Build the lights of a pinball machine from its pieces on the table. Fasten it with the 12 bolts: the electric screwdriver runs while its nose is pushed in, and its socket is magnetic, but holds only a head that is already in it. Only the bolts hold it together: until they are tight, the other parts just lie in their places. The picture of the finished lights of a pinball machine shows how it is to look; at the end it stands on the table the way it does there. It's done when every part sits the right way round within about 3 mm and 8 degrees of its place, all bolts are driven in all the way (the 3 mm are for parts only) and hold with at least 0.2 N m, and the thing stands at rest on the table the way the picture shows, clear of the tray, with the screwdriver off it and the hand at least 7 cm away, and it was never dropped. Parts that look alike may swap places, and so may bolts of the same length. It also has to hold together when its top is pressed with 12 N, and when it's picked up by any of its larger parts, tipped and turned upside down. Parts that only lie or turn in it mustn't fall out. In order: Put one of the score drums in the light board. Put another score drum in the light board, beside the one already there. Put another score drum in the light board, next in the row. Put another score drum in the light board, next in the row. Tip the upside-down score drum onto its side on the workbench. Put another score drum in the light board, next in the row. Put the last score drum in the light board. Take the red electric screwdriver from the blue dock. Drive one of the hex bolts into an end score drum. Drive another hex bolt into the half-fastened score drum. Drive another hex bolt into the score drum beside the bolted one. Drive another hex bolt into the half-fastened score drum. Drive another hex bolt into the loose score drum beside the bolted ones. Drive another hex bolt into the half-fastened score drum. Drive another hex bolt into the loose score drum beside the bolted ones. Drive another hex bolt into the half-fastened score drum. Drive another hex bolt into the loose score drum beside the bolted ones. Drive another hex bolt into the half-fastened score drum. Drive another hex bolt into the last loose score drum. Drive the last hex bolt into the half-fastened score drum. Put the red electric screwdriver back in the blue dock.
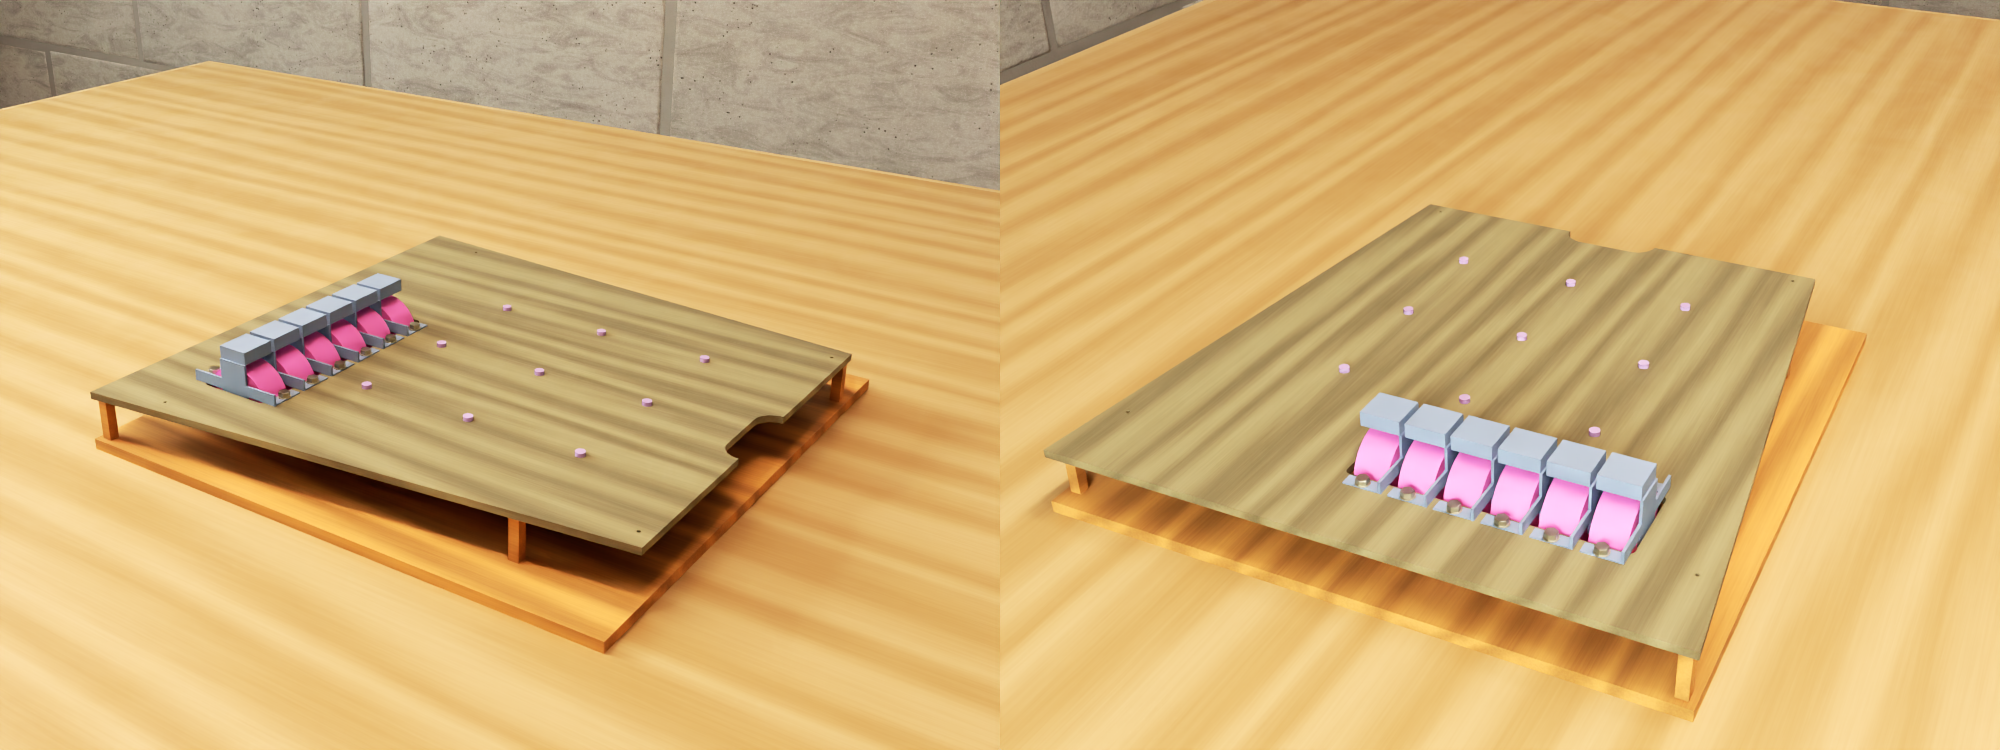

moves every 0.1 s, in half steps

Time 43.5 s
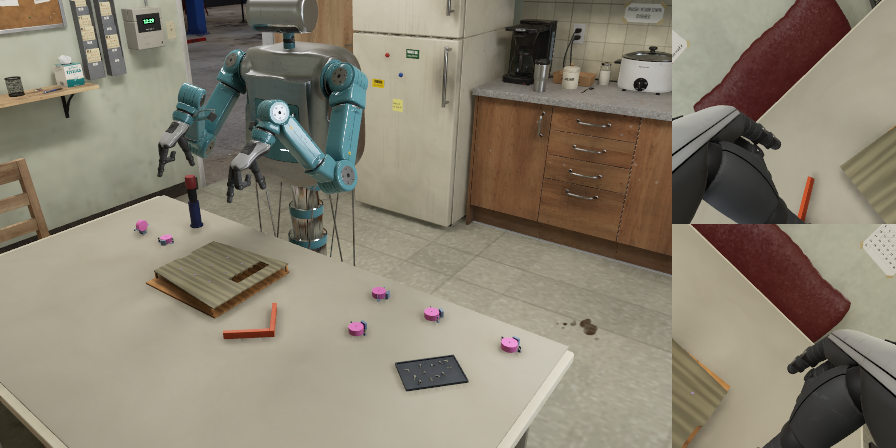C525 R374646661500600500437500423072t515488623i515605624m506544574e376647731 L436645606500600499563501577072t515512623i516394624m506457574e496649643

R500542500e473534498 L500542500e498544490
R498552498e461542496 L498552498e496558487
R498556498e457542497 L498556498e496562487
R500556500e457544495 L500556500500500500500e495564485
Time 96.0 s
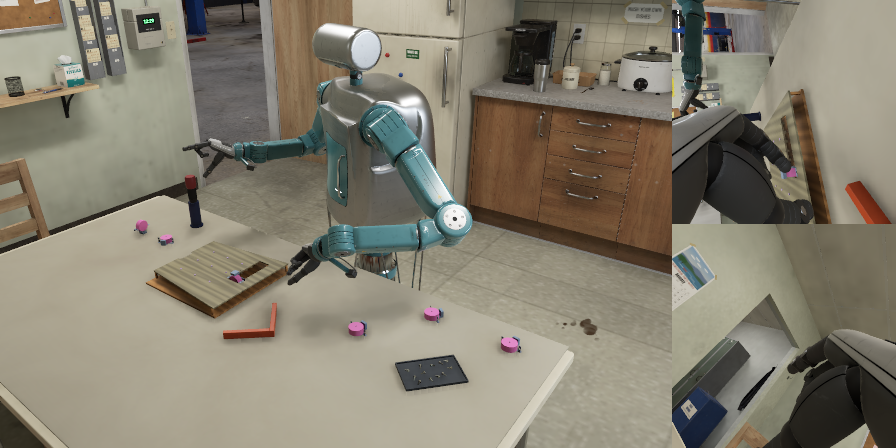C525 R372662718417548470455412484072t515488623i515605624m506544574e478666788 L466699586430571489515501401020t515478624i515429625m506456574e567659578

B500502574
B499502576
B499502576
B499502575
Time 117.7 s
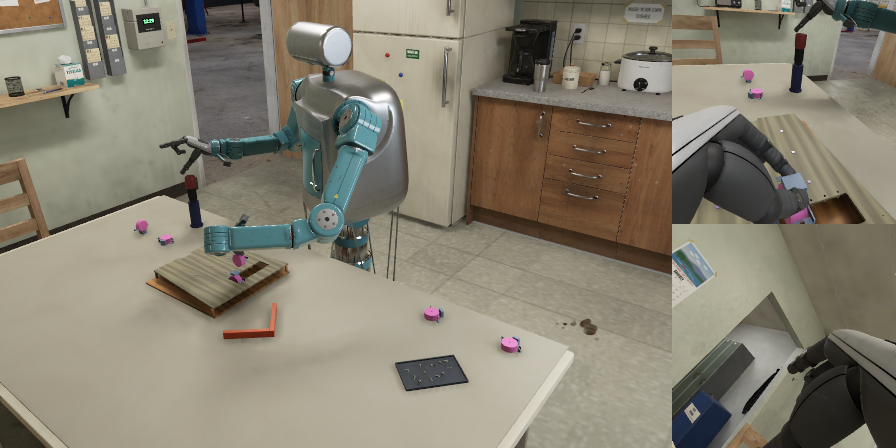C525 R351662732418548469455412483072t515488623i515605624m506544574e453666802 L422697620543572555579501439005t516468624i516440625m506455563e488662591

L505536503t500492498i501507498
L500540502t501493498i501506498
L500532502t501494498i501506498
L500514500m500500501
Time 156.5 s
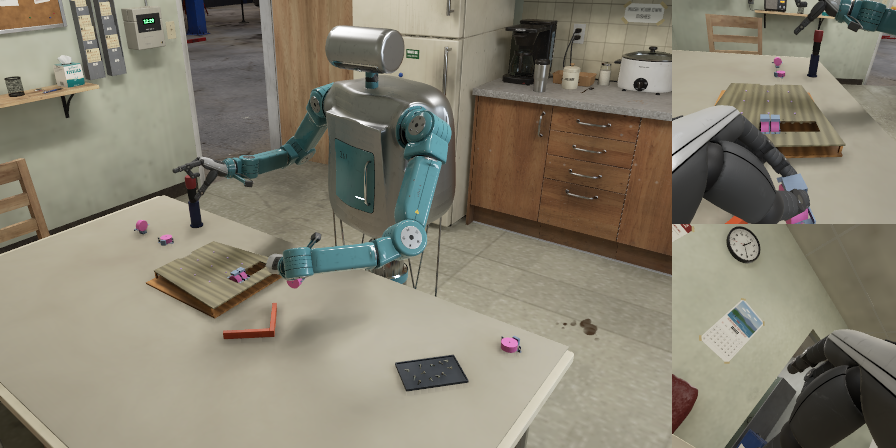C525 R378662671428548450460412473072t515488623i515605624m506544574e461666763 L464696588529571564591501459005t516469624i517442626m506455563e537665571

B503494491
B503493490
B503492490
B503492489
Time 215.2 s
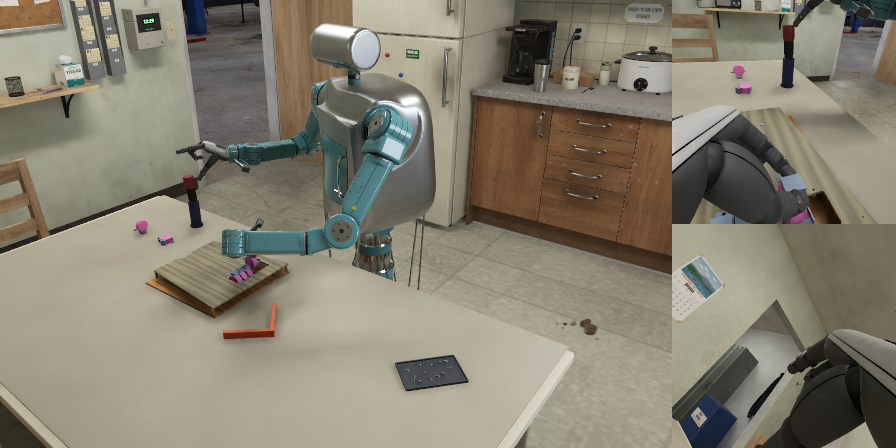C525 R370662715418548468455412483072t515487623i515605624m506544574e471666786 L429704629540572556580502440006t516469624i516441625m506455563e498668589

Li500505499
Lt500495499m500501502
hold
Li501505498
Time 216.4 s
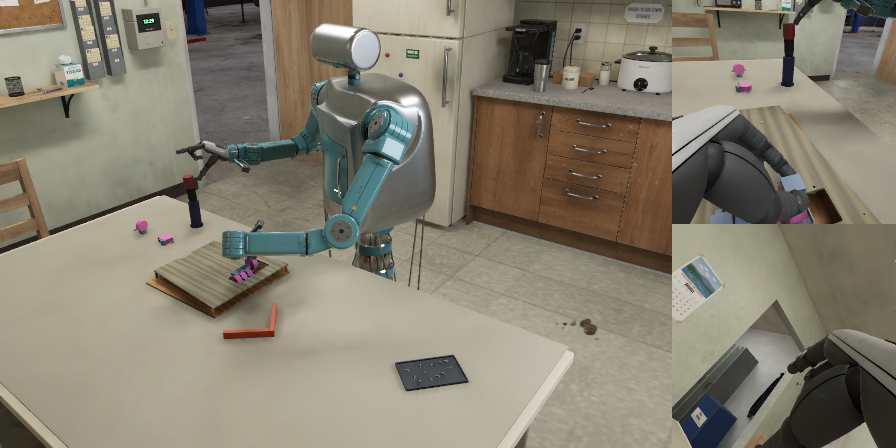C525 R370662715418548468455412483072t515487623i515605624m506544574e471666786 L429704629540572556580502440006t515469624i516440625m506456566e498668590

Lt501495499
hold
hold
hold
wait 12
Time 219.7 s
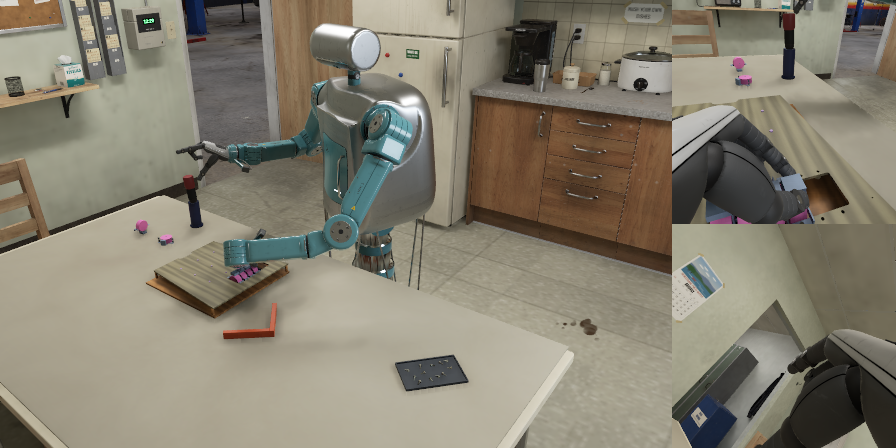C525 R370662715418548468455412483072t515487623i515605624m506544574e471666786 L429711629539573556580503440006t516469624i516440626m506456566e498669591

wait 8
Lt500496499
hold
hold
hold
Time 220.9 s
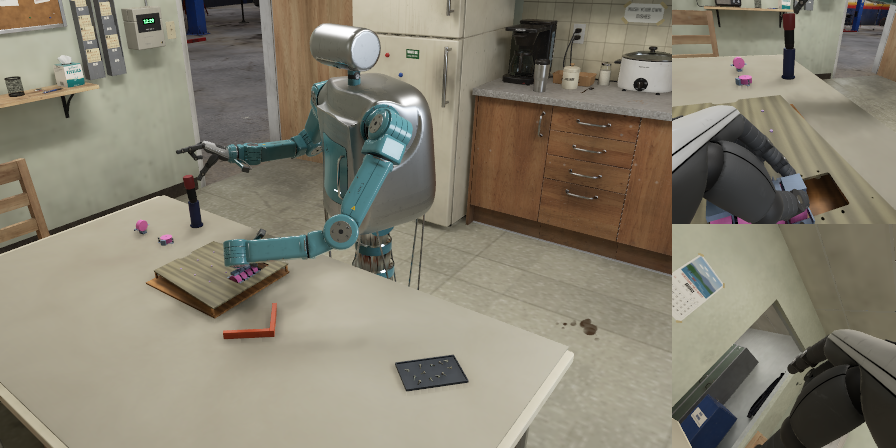C525 R370662715418548468455412483072t515487623i515605624m506544574e471666786 L429711629539573556580503440006t516469624i516440626m506456566e498669591

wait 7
L498502500
L498504498
hold
L500502500
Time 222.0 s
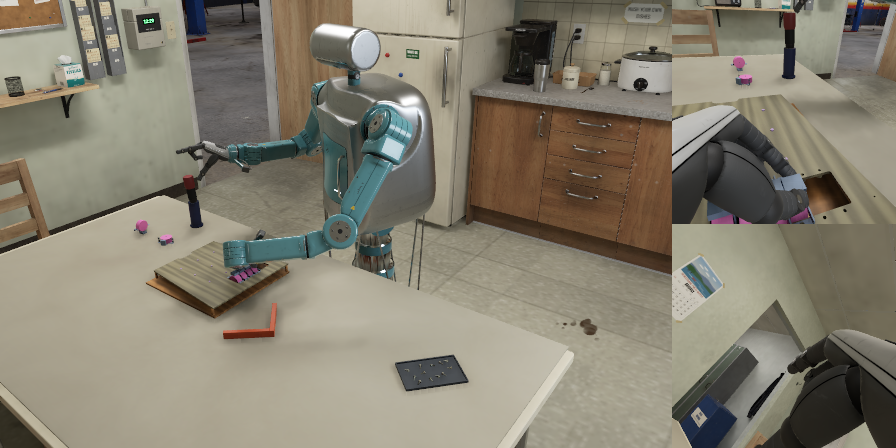C525 R370662715418548468455412483072t515487623i515605624m506544574e471666786 L428712629539573556580503440004t516468624i516442625m506456566e497669591

Lt500496499i501505498
hold
Li500503499
hold
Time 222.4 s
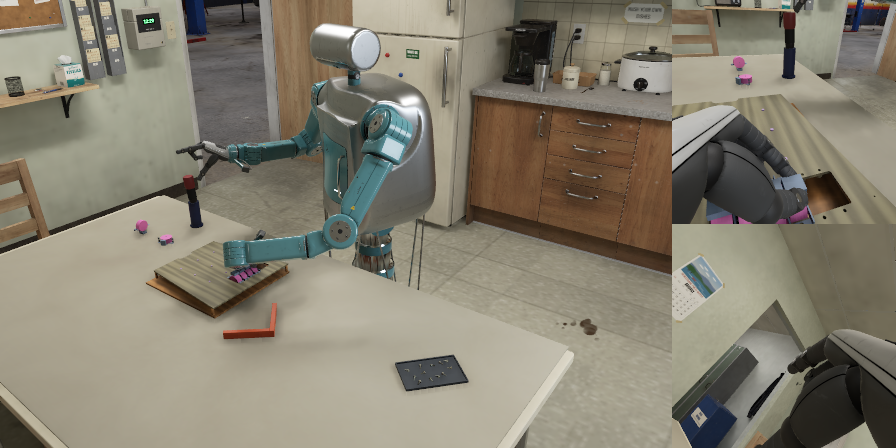C525 R370662715418548468455412483072t515487623i515605624m506544574e471666786 L429712629539573556580503440002t516467624i516444624m506456566e497669591

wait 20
Lt500498500
Lt500499500i500501500
Lt500501500i500499500
Lt500502500i500498500
Lt500502500i500498500
Lt500503500i500497500
Lt500506500i499492500m500501503
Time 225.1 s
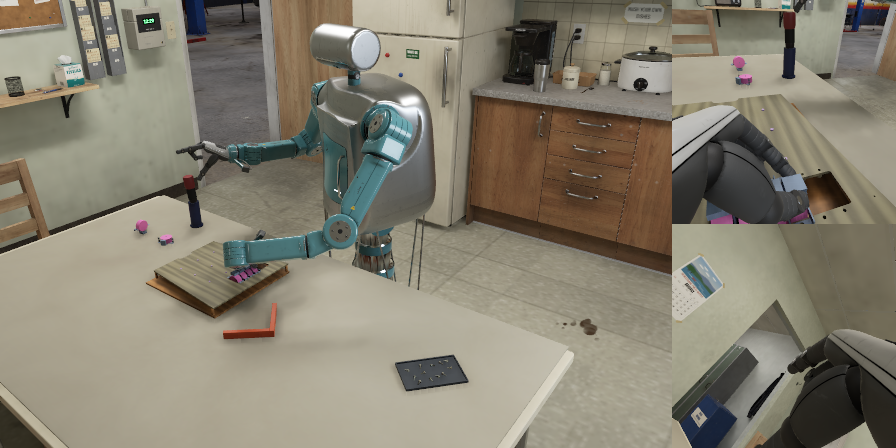C525 R370662715418548468455412483072t515487623i515605624m506544574e471666786 L429712629539573556580503440006t516470624i516441625m506456566e497669591

Lt500504500m500501505
Lt500503501i499494501m500500506
Li500497501m500500505
Lt500501500
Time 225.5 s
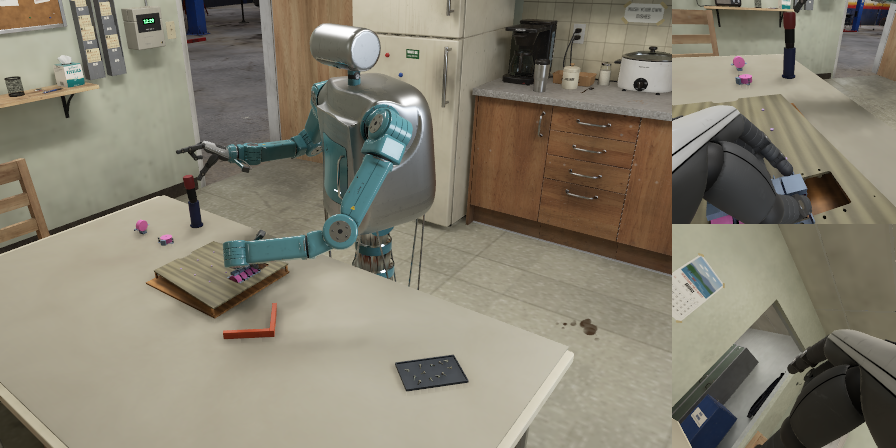C525 R370662715418548468455412483072t515487623i515605624m506544574e471666786 L429712629539573556580503440014t515474625i515433626m506457573e497669591

Li500499500m500500502
hold
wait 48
L497490496
L492476491t500501500i500499500
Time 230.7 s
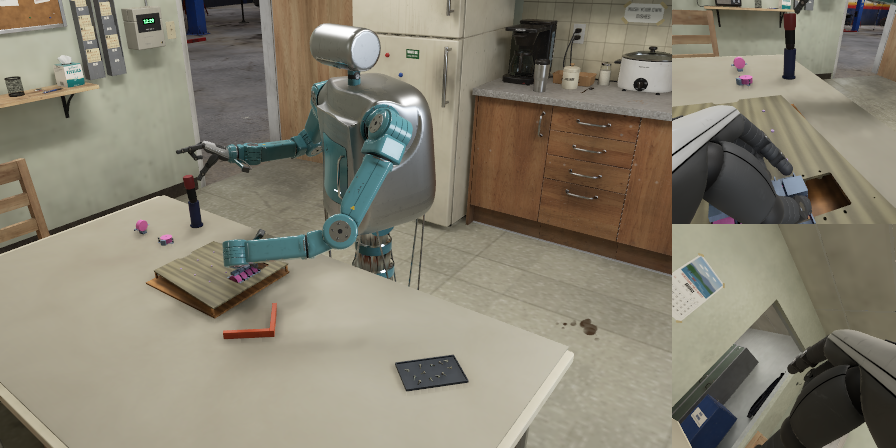C525 R370662715418548468455412483072t515487623i515605624m506544574e471666786 L428710628539573556580503440015t515474624i515432625m506457574e497669591

L492462487t500504500i500496500
L494452489
L508454485495502507500
L524462476489506516500
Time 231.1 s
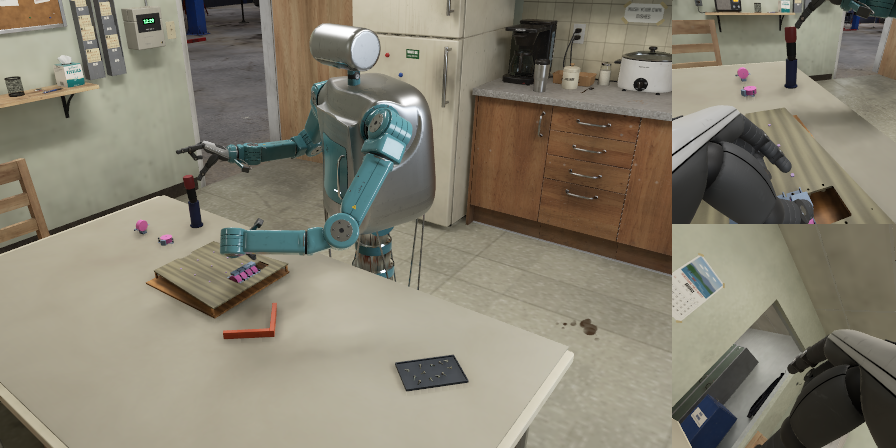C525 R370662715418548468455412483072t515487623i515605624m506544574e471666786 L428701625536576553579504439020t515478624i515429625m506457574e498667588

L537476467484508523500
L542486462482510527500
L542494462481512530500
L542496462481510530500
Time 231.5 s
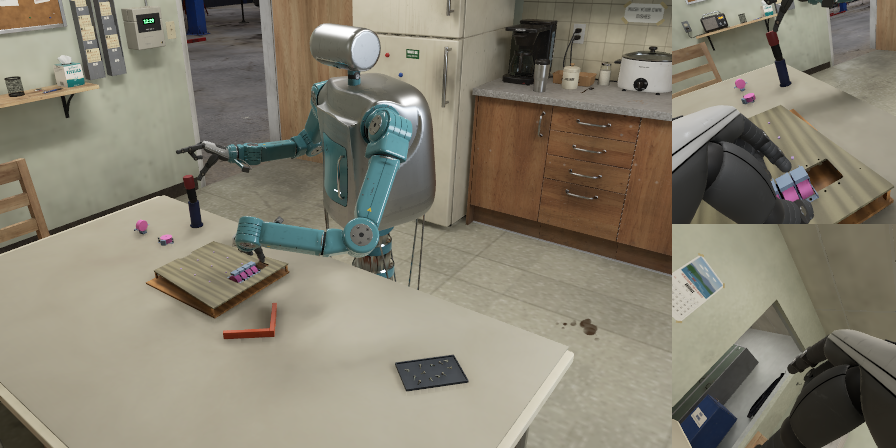C525 R370662715418548468455412483072t515487623i515605624m506544574e471666786 L436699616522589539573512433020t515478624i515428625m506457574e510667581

L544498462480510528500
L544496460480510528500
L544496460480512528500
L544498460481512530500
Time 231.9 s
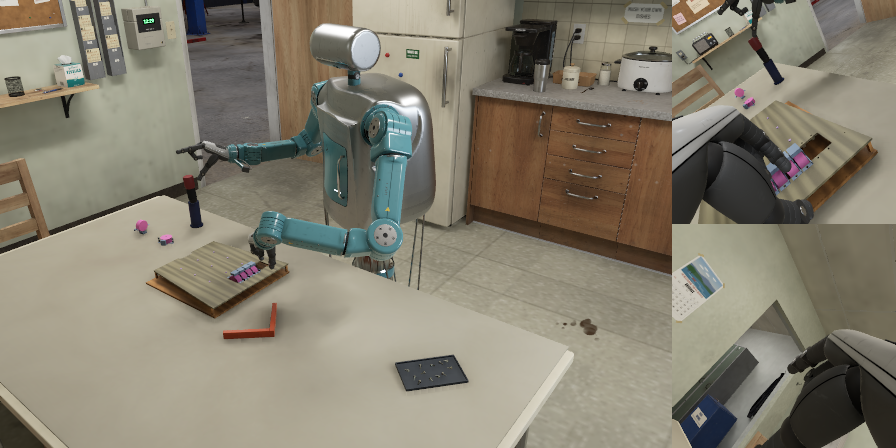C525 R370662715418548468455412483072t515487623i515605624m506544574e471666786 L445698607504597524565516425020t515478624i515428625m506457574e524666574

L542498462481510530500
L542498462480510528500
L542500462480510528500
L542500460480510528500
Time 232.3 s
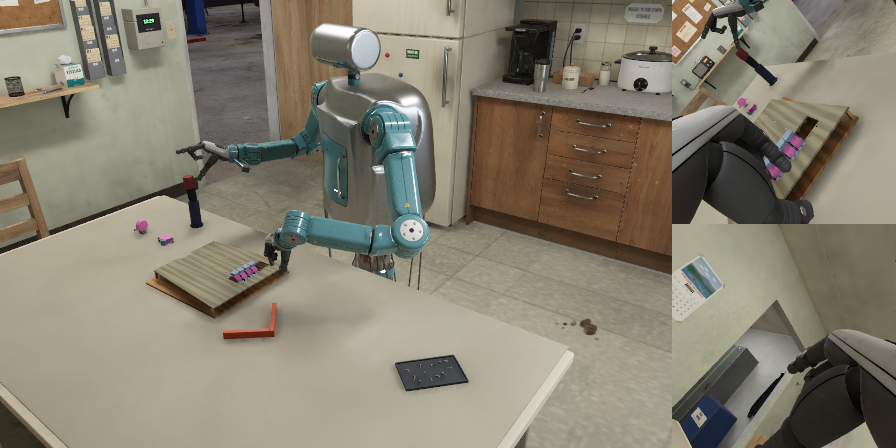C525 R370662715418548468455412483072t515487623i515605624m506544574e471666786 L454698598484598510555518419020t515478624i515428625m506457574e540662571

L544500460481510530500
L546500460479510530500
L548500461478510528500
L546502460480512528500
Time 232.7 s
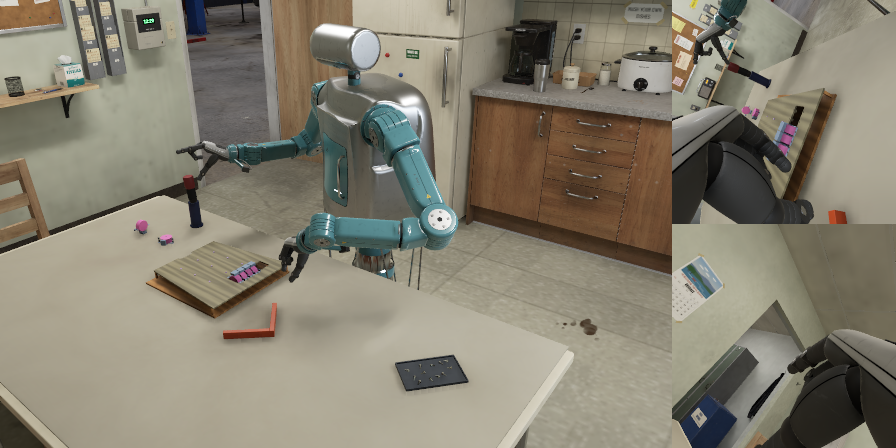C525 R370662715418548468455412483072t515487623i515605624m506544574e471666786 L463698589463593498545516412020t515478624i515428625m506457574e557656570

L544502460480512528500
L542500462479510530500
L542500462479510530500
L544502458478510528500
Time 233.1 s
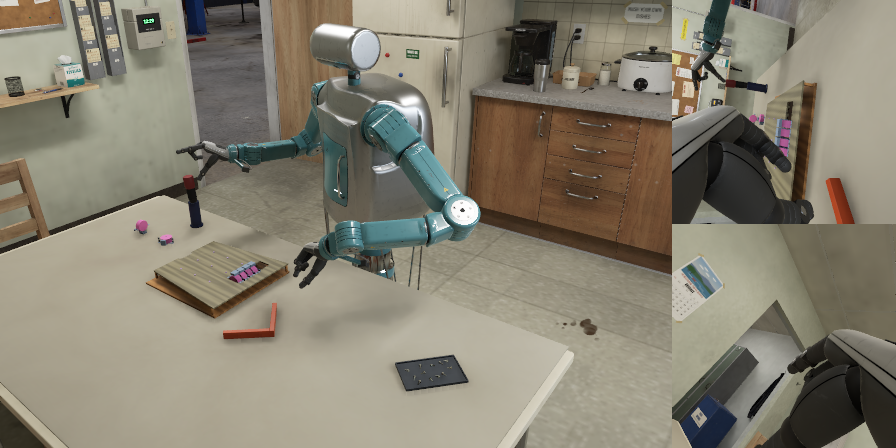C525 R370662715418548468455412483072t515487623i515605624m506544574e471666786 L471697580443581488535511407020t515478624i515428625m506457574e571653576

L543504456478510528500
L544502458478510528500
L542502460480510528500
L540502463482508525500
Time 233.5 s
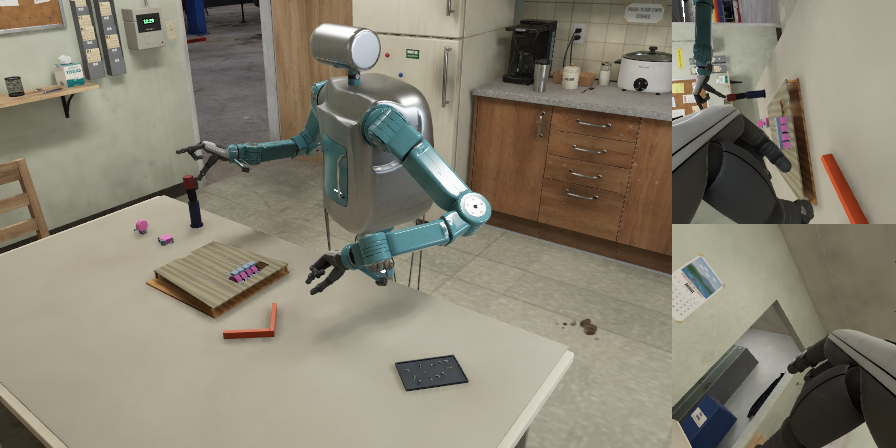C525 R370662715418548468455412483072t515487623i515605624m506544574e471666786 L480697571426565482527504404020t515478624i515428625m506457574e580656587

L526502475487506518500
L510500490
hold
hold
hold
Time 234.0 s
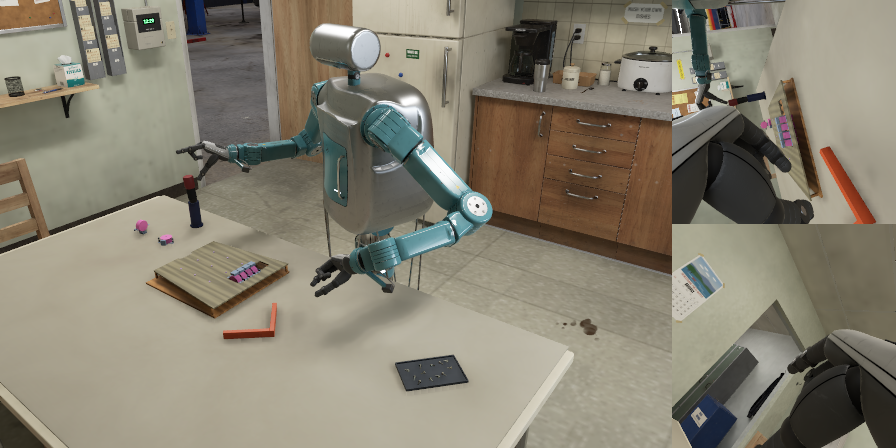C525 R370662715418548468455412483072t515487623i515605624m506544574e471666786 L482697569423560481525501403020t515478624i515428625m506457574e582657591

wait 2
B501499499
B505493490
B513483476
L496500503498500500500 B522472460
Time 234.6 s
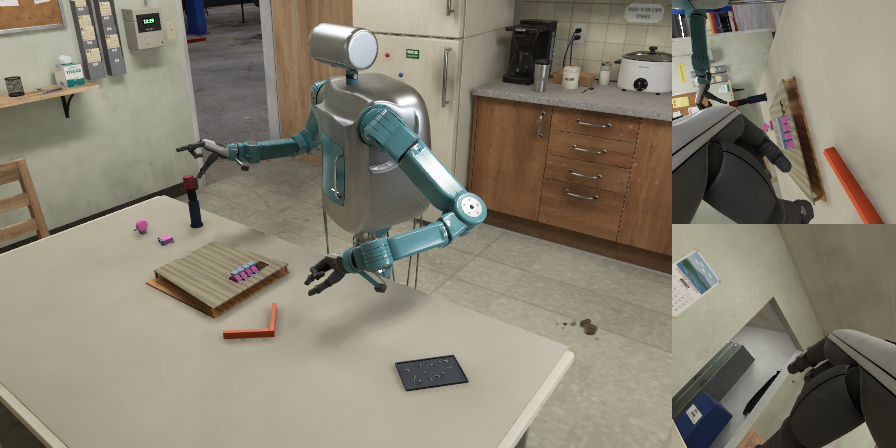C525 R368661722417548471455412484072t515487623i515605624m506544574e471666790 L475697572422560484522501402020t515478624i515428625m506457574e575657591

B529463448
B533457439
B535453434
B534453434
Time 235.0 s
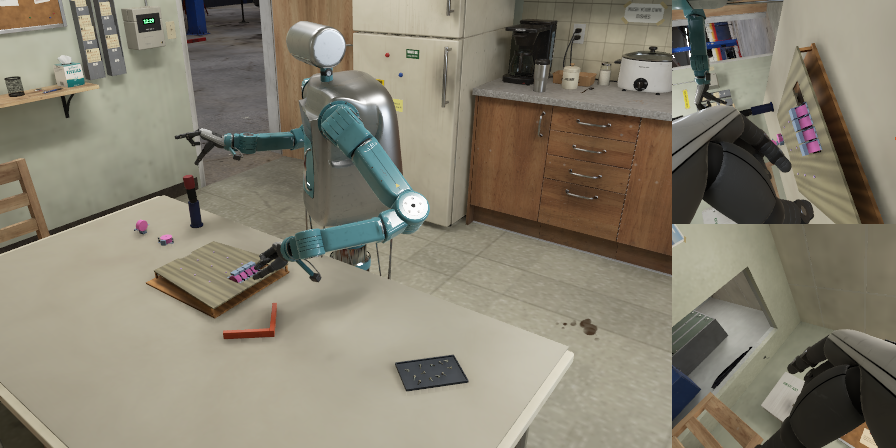C525 R357662763413548486453412493072t515487623i515605624m506544574e471666811 L435697596420560497504501400020t515478624i515428625m506457574e537657597

B532456438
B528462447
B522471458
B515482473
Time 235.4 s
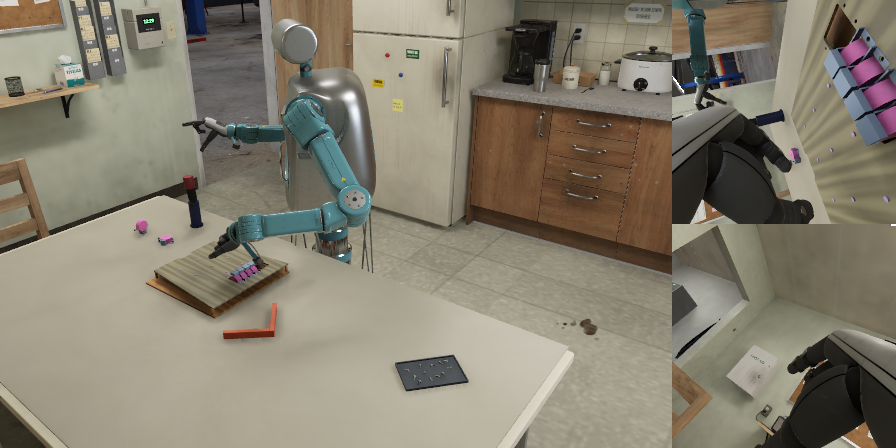C525 R354662802412548500452412501072t515487623i515605624m506544574e475666830 L403697625421560511487500401020t515478624i515428625m506457574e505657608

B507492488
B506496491
B515493480
B529486464
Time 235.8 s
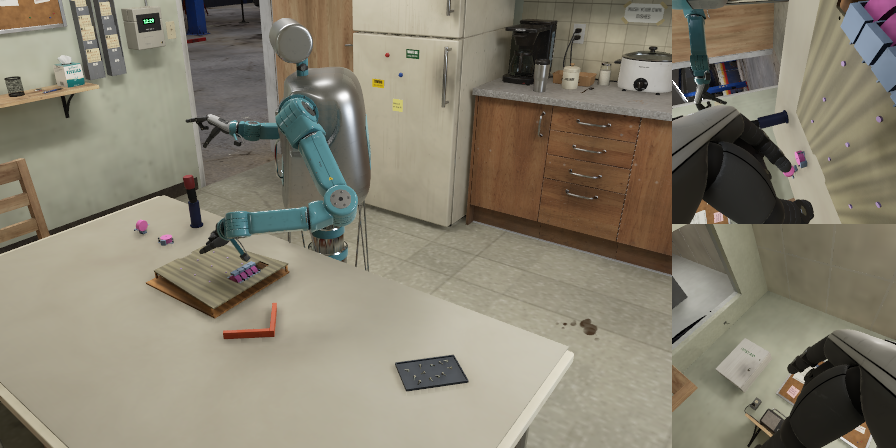C525 R355661811412548505453412503072t515487623i515605624m506544574e476666834 L395697631421560515482501402020t515478624i515428625m506457574e495657611

B540478451
B547473441
B551471436
B552471435
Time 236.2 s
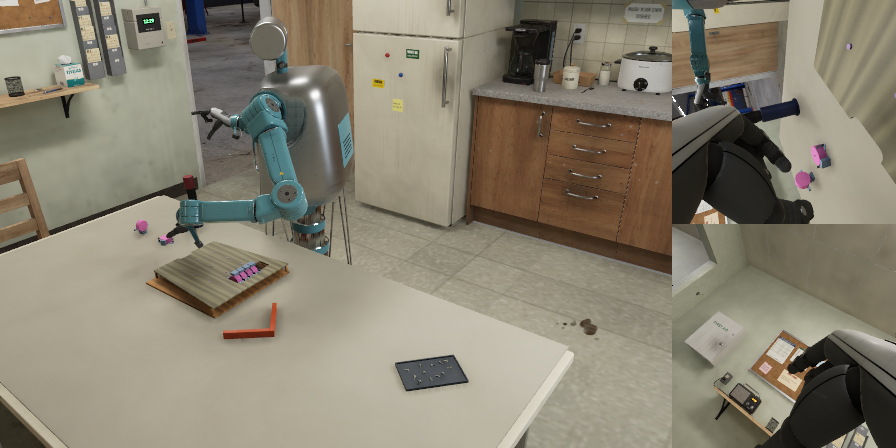C525 R353662845414548520453412511072t515487623i515605624m506544574e477666846 L362697661425560528466501406020t515478624i515428625m506457574e457657623

B549473438
B543476445
B534481456
B523487470
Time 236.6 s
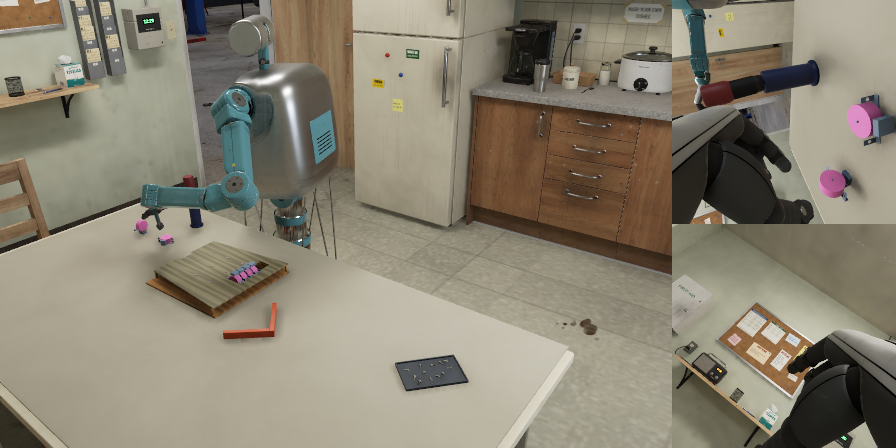C525 R357662879419548534456412519072t515487623i515605624m506544574e480666858 L335697696431560540450500413020t515478624i515428625m506457574e422657642

B511494486
hold
hold
hold
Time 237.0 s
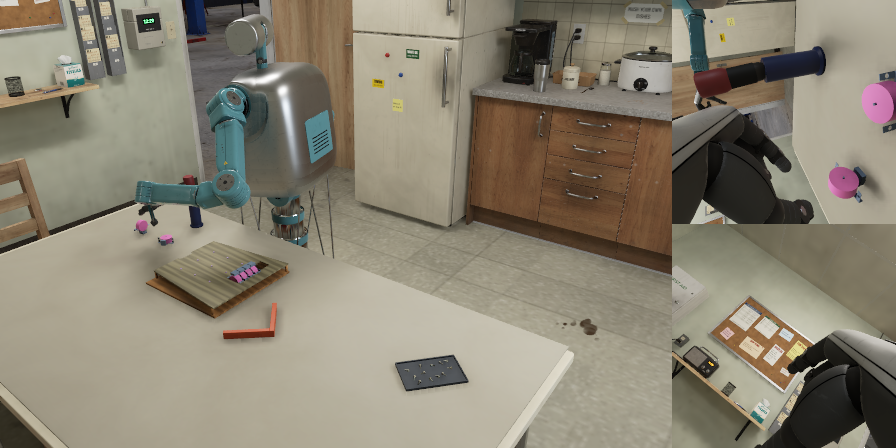C525 R359662883420548536457412520072t515487623i515605624m506544574e480666860 L332697700432560542448501415020t515478624i515428625m506457574e418657645

hold
hold
hold
hold
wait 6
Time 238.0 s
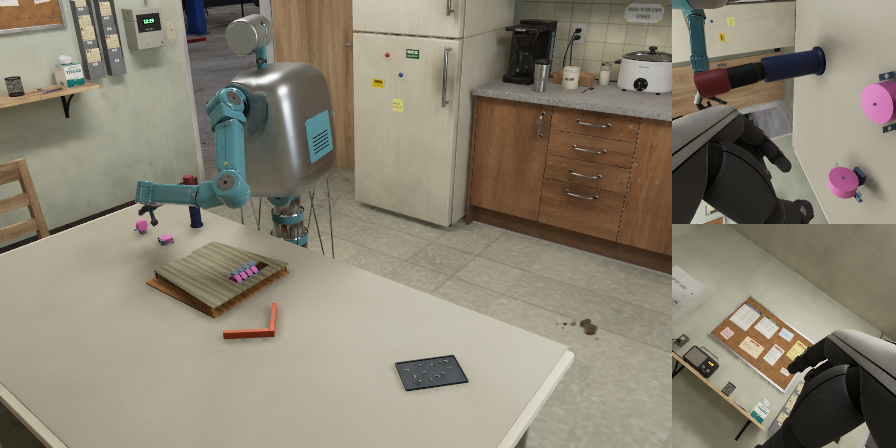C525 R359662883420548536457412520072t515487623i515605624m506544574e480666860 L332697700432560542448501415020t515478624i515428625m506457574e418657645

hold
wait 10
L497508507t500506500i500494500
L493524519t500511500i500489500
L488542535500498500500
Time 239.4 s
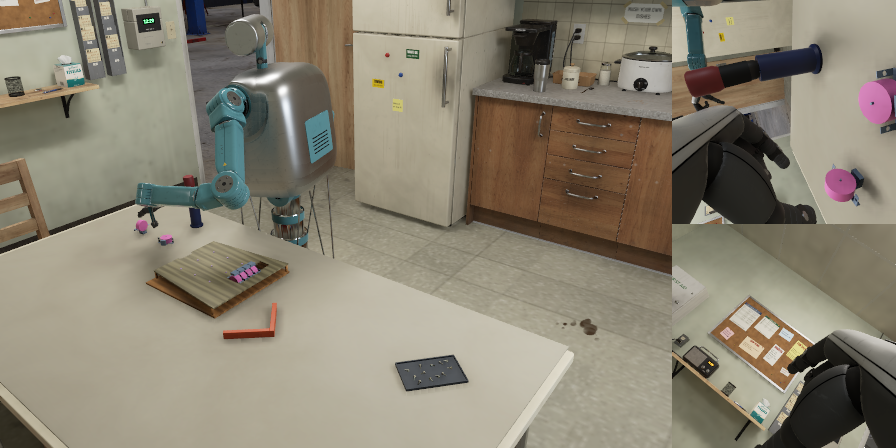C525 R359662883420548536457412520072t515487623i515605624m506544574e480666860 L331700703432560542448501415031t515485624i515421626m506457574e417659646

L485556545
L481556546
L475542535
L479526520
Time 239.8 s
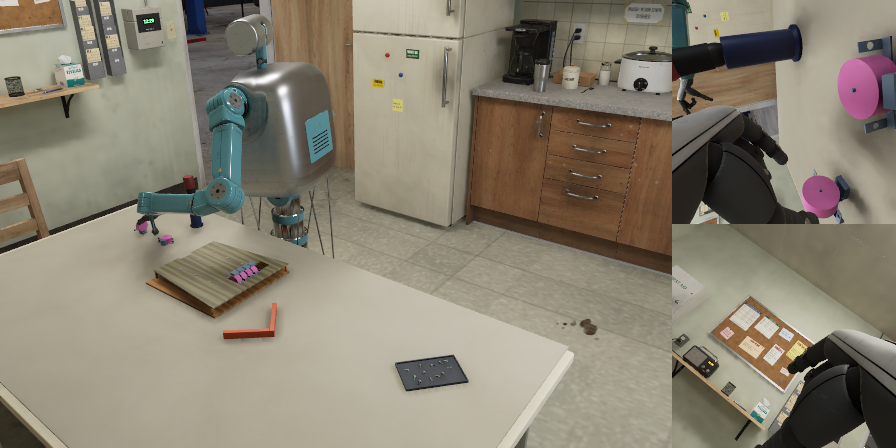C525 R359662883420548536457412520072t515487623i515605624m506544574e480666860 L326711712431560542449501414037t515489624i515418625m506457574e411665651

L489512508
L498502502
hold
hold
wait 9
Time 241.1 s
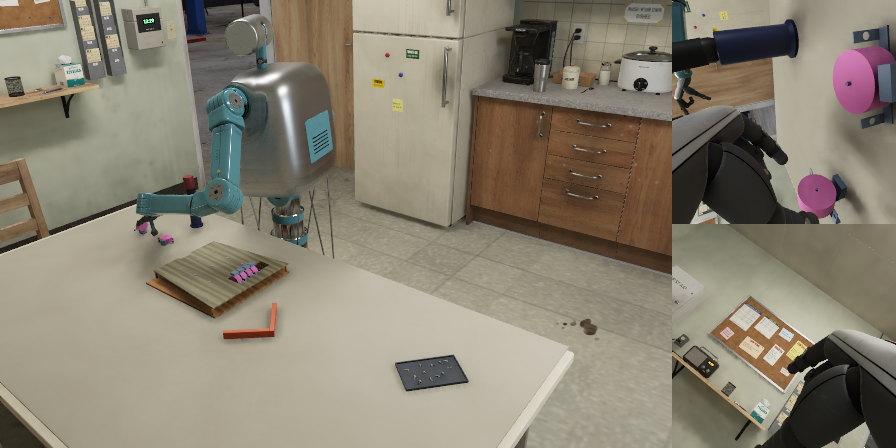C525 R359662883420548536457412520072t515487623i515605624m506544574e480666860 L326711712431560541449501414037t515489624i515418625m506457574e410666652

L496504503
L485514509500498502500
L478520512
L478518512
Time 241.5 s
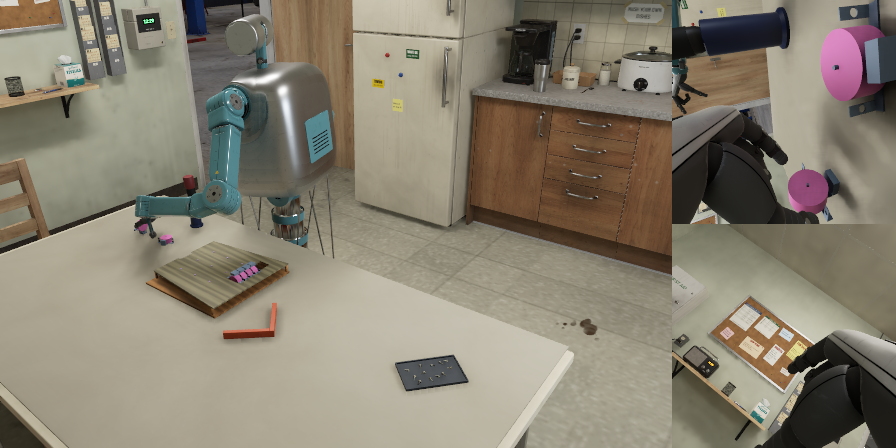C525 R359662883420548536457412520072t515487623i515605624m506544574e480666860 L322714714431559541449500414037t515489624i515418625m506457574e408668654

L482516511
L486514511
L489510508
L493504505
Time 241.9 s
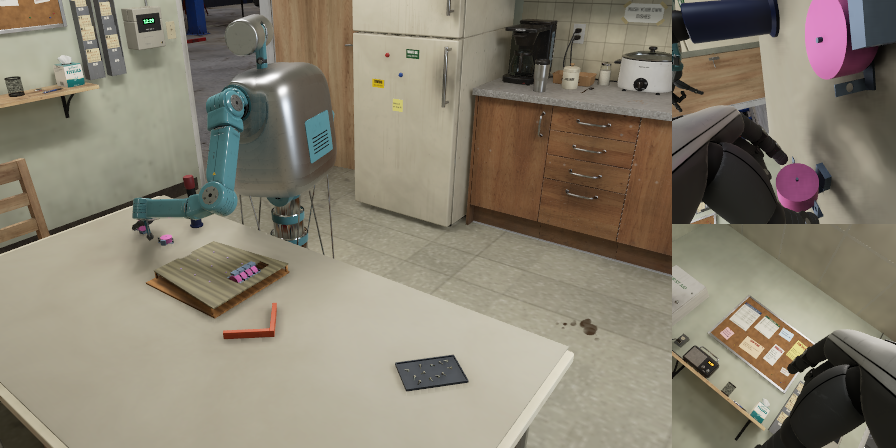C525 R359662883420548536457412520072t515487623i515605624m506544574e480666860 L320717716431559541449500414037t515489624i515418625m506457574e404670656

hold
hold
Lt500495500i500504500
Lt500494500i500505500
Li500505500
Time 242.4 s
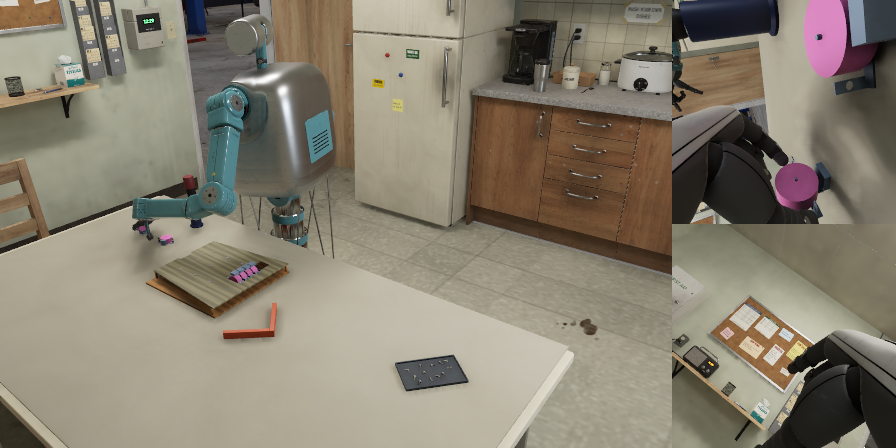C525 R359662883420548536457412520072t515487623i515605624m506544574e480666860 L319717716431559541449500414032t515485624i515421625m506457574e404670657

Lt500496500i500505500
Lt500497500i500505500
Lt500497500i500505500
Lt500497500i500505500
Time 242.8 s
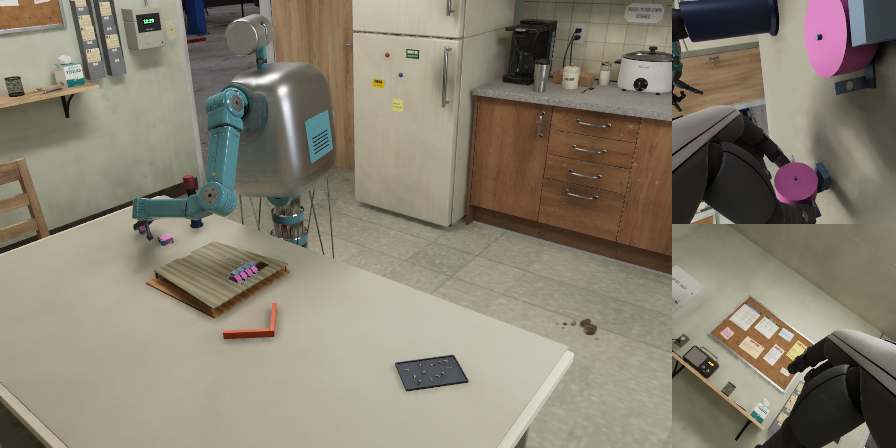C525 R359662883420548536457412520072t515487623i515605624m506544574e480666860 L319717716431559541449500414025t515482624i515426625m506457574e404670657

Lt500496500i500505500
Lt500501500i500505500
Lt500499500i500503499
Lt501493499i501507498m500500499
